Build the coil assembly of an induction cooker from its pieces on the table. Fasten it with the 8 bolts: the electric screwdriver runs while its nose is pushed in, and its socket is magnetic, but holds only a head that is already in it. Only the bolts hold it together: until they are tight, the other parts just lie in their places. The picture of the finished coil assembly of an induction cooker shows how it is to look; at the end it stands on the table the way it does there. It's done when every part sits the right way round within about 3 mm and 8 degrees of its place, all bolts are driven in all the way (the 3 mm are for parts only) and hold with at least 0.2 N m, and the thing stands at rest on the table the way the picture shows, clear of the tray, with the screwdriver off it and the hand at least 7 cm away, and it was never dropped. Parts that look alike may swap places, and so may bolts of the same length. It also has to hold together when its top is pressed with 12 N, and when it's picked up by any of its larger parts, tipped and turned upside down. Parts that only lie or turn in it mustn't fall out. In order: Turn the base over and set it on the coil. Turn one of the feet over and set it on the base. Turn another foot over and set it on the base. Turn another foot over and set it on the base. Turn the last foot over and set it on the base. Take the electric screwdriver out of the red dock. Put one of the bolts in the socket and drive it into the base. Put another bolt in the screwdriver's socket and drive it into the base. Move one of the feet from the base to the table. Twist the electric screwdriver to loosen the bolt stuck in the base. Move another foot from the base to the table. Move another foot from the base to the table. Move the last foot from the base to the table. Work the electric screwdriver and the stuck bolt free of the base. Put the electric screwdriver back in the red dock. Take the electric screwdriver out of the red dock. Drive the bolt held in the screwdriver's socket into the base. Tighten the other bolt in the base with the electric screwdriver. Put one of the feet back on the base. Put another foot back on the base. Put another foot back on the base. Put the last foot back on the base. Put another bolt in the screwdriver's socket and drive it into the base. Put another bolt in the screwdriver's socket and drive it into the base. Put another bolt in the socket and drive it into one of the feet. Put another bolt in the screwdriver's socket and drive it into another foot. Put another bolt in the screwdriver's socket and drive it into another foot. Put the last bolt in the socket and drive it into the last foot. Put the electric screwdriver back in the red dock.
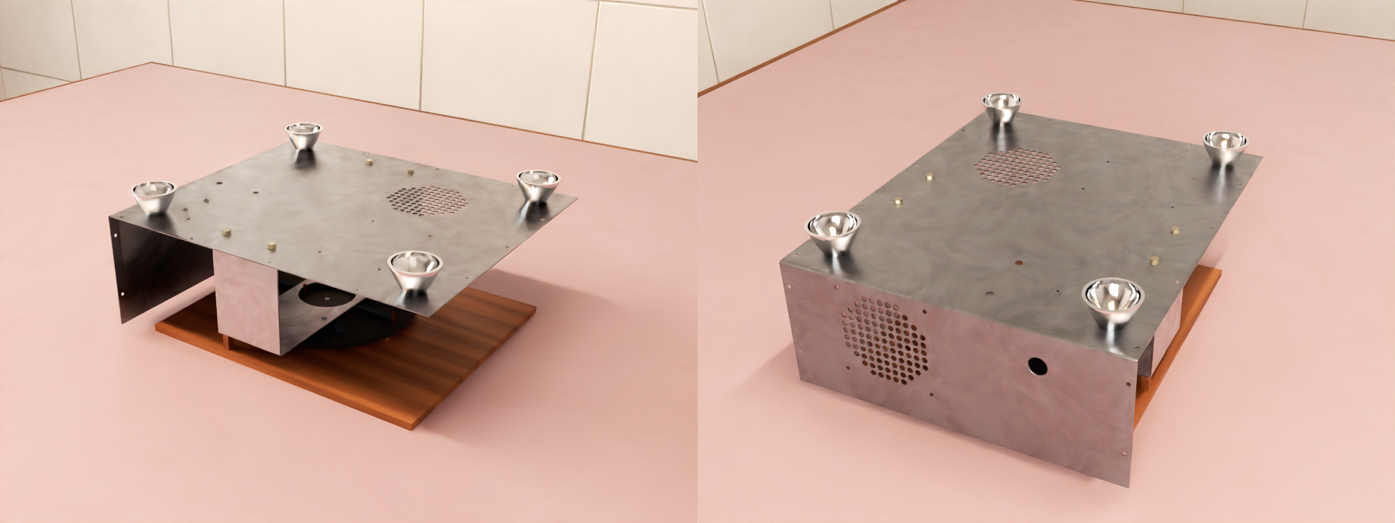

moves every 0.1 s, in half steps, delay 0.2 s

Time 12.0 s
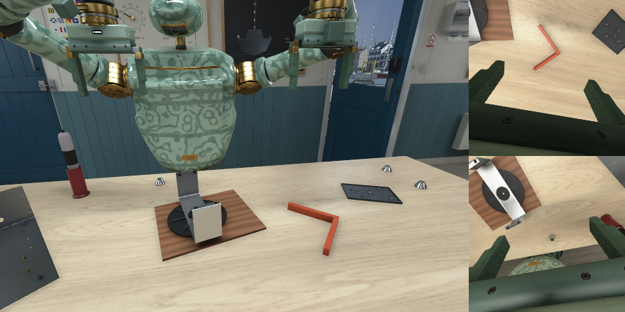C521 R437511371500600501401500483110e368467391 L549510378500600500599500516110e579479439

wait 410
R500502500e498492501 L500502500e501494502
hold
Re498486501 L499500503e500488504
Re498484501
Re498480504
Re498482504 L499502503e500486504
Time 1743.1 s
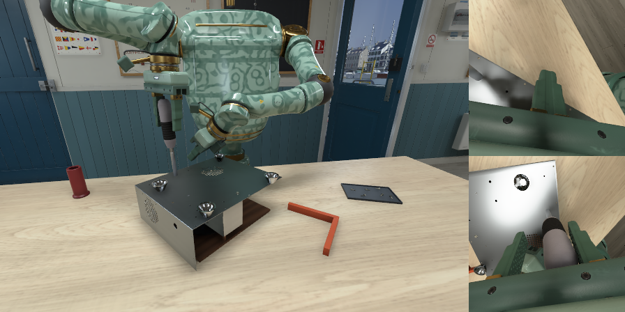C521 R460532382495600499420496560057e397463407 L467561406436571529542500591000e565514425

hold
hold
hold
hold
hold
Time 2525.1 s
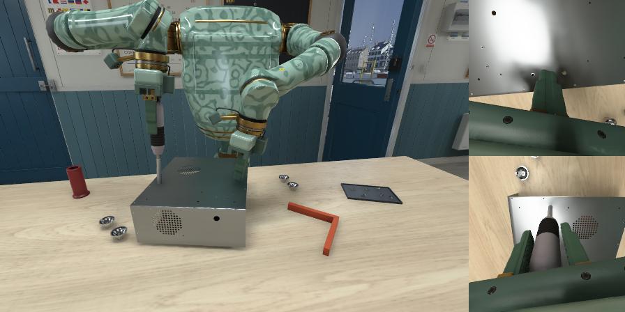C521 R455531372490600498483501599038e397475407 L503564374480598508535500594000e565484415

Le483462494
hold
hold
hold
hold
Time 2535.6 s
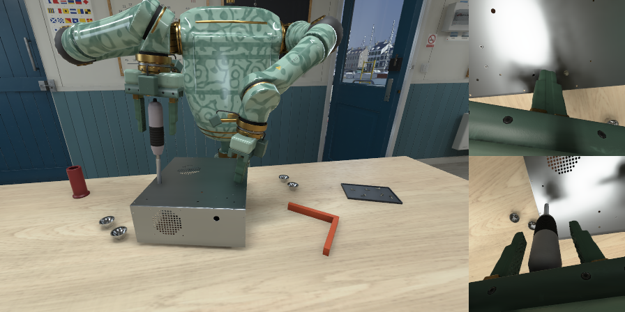C521 R457532372490599503599510495060e400483406 L503565374480598508535500594000e561478414

hold
hold
hold
hold
hold
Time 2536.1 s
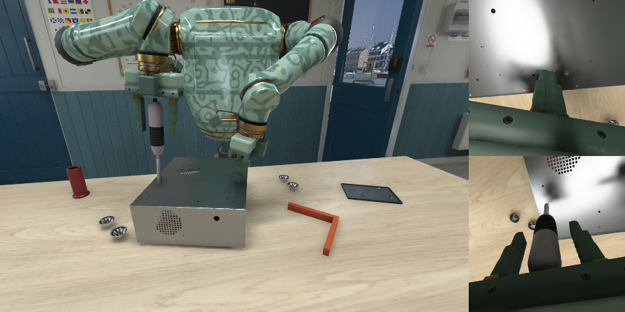C521 R457532372490599503599510495060e400483406 L503565374480598508535500594000e561478414

hold
hold
hold
hold
hold
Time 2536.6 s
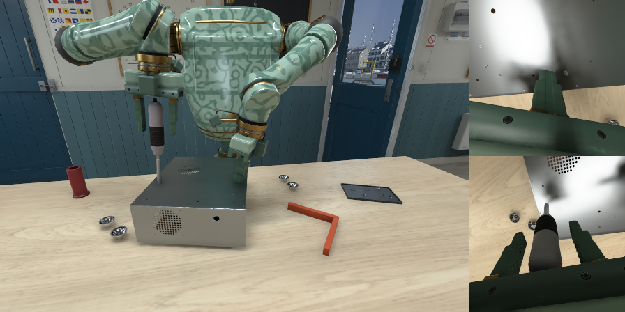C521 R457532372490599503599510495060e400483406 L503565374480598508535500594000e561478414

hold
hold
hold
hold
hold
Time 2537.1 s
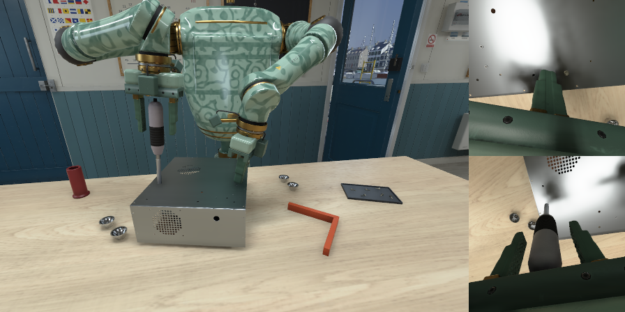C521 R457532372490599503599510495060e400483406 L503565374480598508535500594000e561478414

hold
R499500498
hold
R498500497
hold
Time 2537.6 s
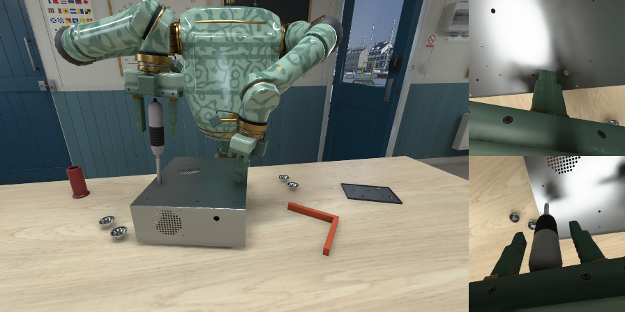C521 R457532372490599503599510495060e400483406 L503565374480598508535500594000e561478414

R500500500502500499460
R500500500502500499460
R500500500500500500460
R500502500500500500490
R500502500500500500490
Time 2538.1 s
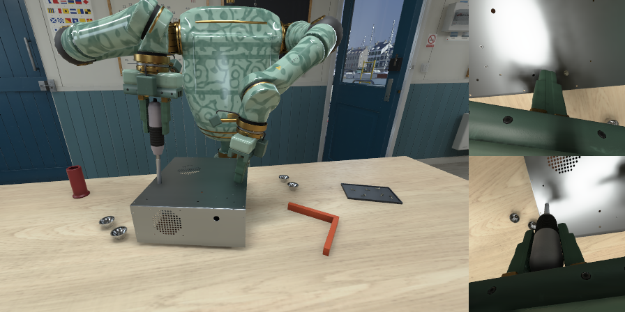C521 R457532371490599504599510495030e400483406 L503565374480598508535500594000e561478414

R500502500500500500490
hold
R499502498
hold
hold
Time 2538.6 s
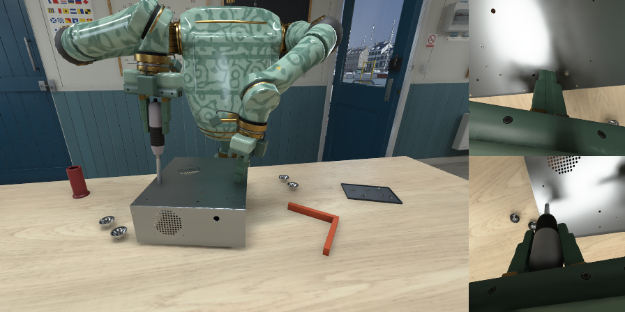C521 R457532371490599504599510494031e400483406 L503565374480598508535500594000e561478414

R500500500
hold
hold
hold
Re499484498
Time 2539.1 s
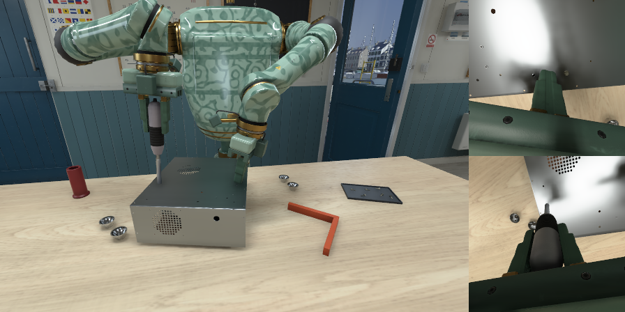C521 R457532372491599504599510495030e400483406 L503565374480598508535500594000e561478414

hold
hold
hold
hold
R499504498
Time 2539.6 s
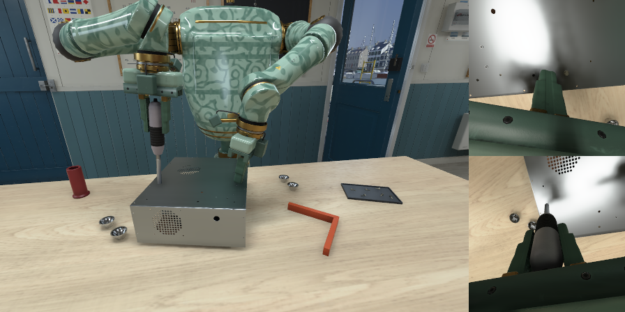C521 R457532372490599504599510495031e400481406 L503565374480598508535500594000e561478414

hold
hold
hold
hold
R499504498
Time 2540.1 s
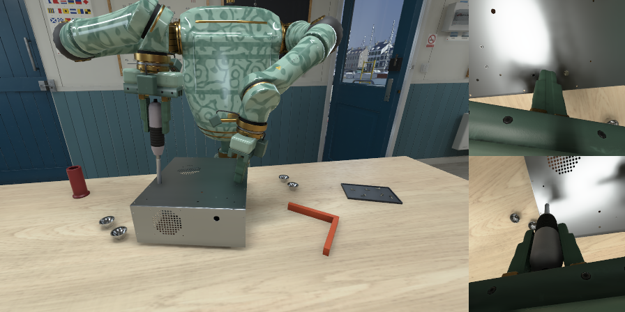C521 R457532372490599504599510495031e400481406 L503565374480598508535500594000e561478414

hold
R499502498
hold
R499504498
hold
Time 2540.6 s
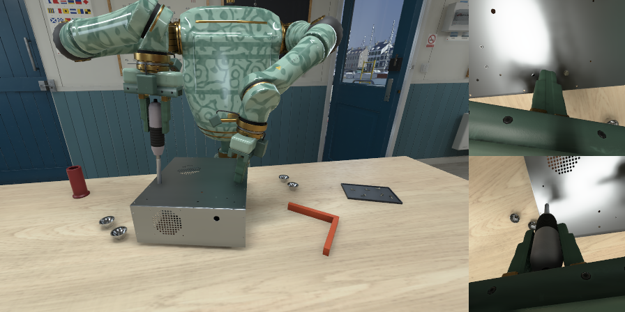C521 R457531371490599504599510495031e400480406 L503565374480598508535500594000e561478414

hold
hold
hold
hold
hold
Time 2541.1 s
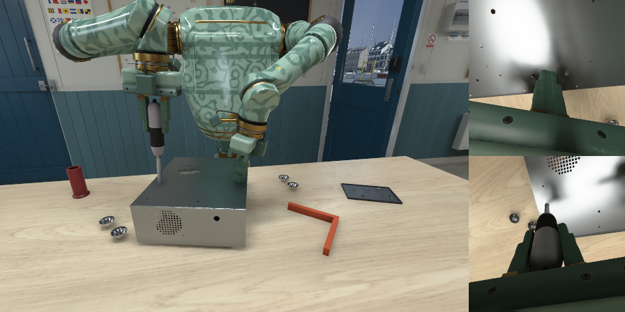C521 R457531371492600505600508495031e399481406 L503565374480598508535500594000e561478414

hold
hold
R501504502496502505490
R501506502498500504490
R501504502498500504490
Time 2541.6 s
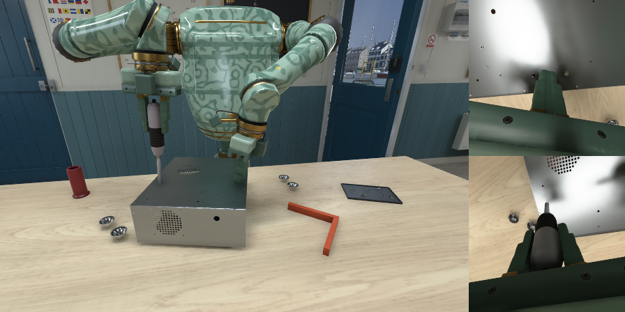C521 R457531371492600504599508494031e399481406 L503565374480598508535500594000e561478414

R501504502
hold
hold
hold
hold
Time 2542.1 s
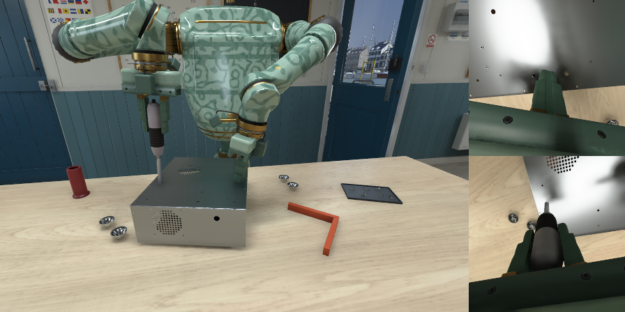C521 R457531371493600504600507494031e399481406 L503565374480598508535500594000e561478414

hold
hold
R502506503500498507500
R504504502
R504504502498500508500
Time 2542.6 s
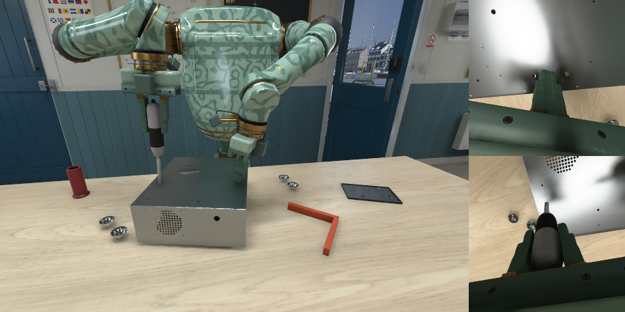C521 R457531371492600504600508496031e399481406 L503565374480598508535500594000e561478414

R504504502498502508500
R505502504499500510500
R506502506
R504502507499500510500
hold
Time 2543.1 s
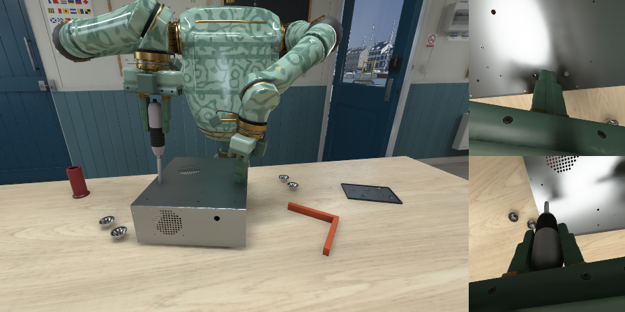C521 R457531371491600502599509494031e400480406 L503565374480598508535500594000e561478414

R504504507499498510500
R504504507497498511500
R504502507496498509500
R504502507496500509500
R504502507494500510500
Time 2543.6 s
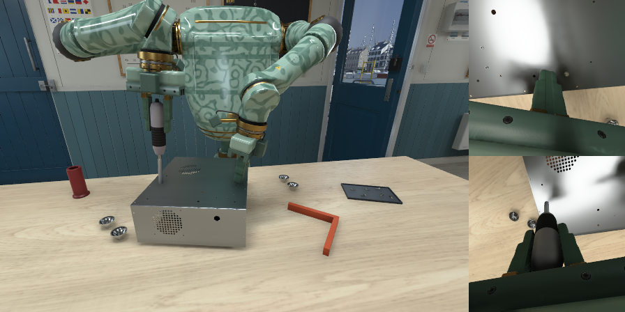C521 R458531372490599501599510494031e400480406 L503565374480598508535500594000e561478414

R502502508
R502504508493498509500
R502504511
R501504509492498507500
R501502509494500506500 L501508502
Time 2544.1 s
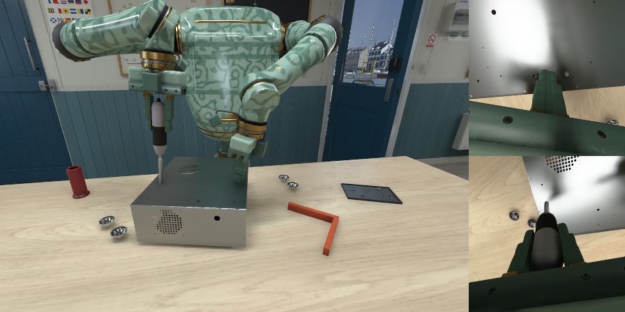C521 R458531373489599497599511494031e399480406 L503565374480598508535500594000e561478414

R499502510494500506500
R499504510494498506500
R498502508496500505500
R500502507496500505500
hold
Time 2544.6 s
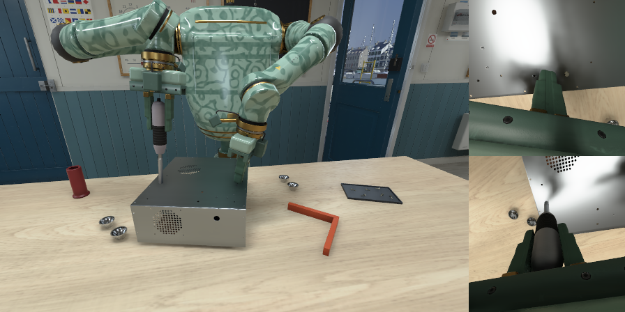C521 R457531375490599493599509493031e397481408 L503565374480598508535500594000e561478414

hold
R499502503
hold
hold
hold
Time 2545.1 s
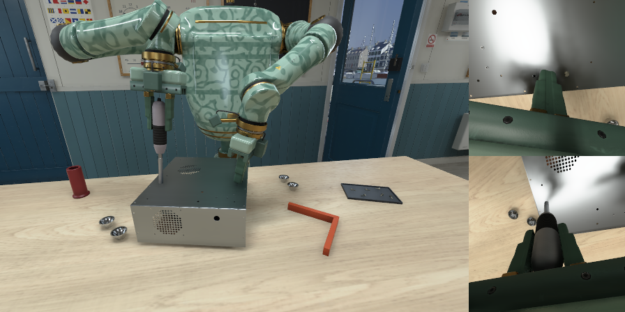C521 R458531375490599493599509493031e397481408 L503565374480598508535500594000e561478414

hold
hold
hold
hold
hold
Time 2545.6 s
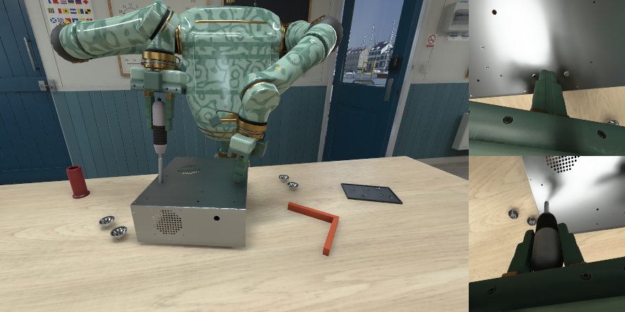C521 R458531375490599493599510493031e397481408 L503565374480598508535500594000e561478414

R499504503498500504500
R499504503495498496500
R497504502494498490500
R498502501497498490500
R501502502496498493500
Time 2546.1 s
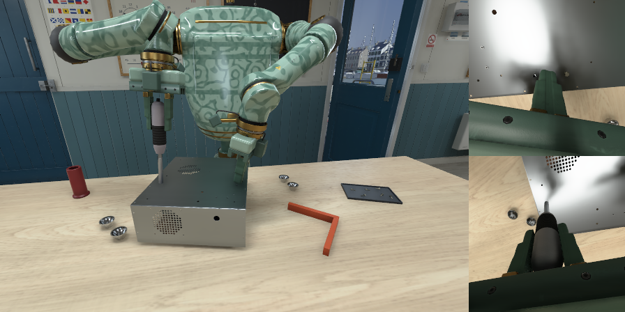C521 R456531375493599492600506493031e394482409 L503565374480598508535500594000e561478414

R500504500498498492500
R500502500497498490500
R500502500497498490500
R499502498497498490500
R501502497498498489500
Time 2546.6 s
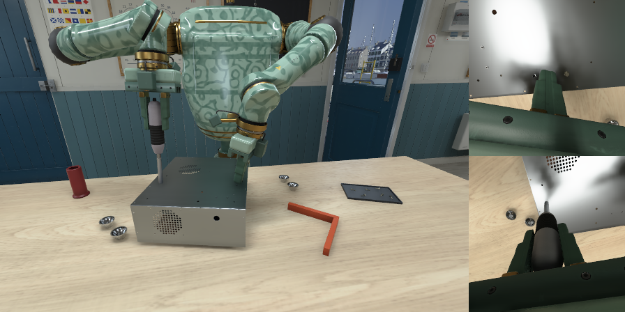C521 R455531375497600492600503494031e392483411 L503565374480598508535500594000e561478414

R502504499497500490500
R503504501497500490500
R501504502497498490500
R500502500497498490500
R502502499498502489500
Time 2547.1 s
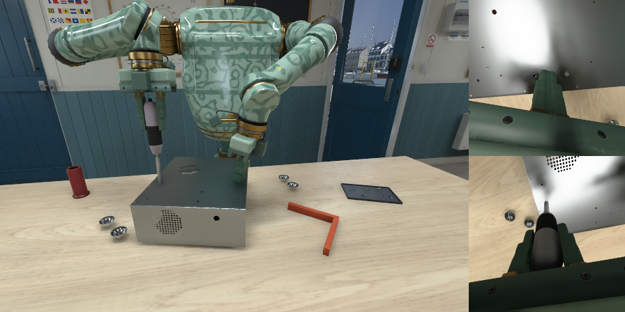C521 R454531374500600493600499496031e390483413 L503565374480598508535500594000e561478414

R503504501499500491500
R503504498499500491500
R503504498500500493500
R503502498499500491500
R503502498502502492500
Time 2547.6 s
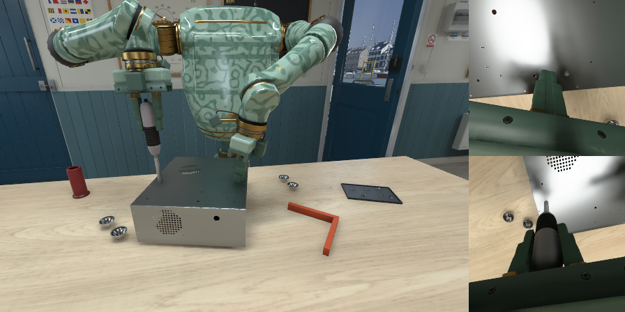C521 R453531373504600495600495495031e390483413 L503565374480598508535500594000e561478414

R506504499506500494500
R507504496507498496500
R507506496506500494500
R506504499
hold
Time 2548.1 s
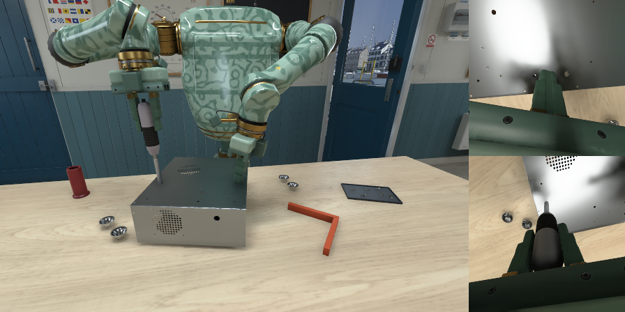C521 R453531372505600497600495495031e390484413 L503565374480598507535500594000e561478414

hold
hold
hold
hold
hold
